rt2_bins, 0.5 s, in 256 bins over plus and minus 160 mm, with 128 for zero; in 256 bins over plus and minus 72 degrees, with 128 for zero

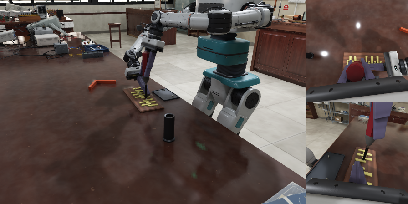R 502 2 34, -4 81 -58, 100 5 0, 0. L 534 39 155, 32 3 -95, 9 -100 0, 33. Base. Camera 973 1037 489, -40 -82 -40, -90 44 0

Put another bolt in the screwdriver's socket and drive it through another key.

0 128 128 128 128 128 128 255 129 127 124 128 128 128 255 128 128 128
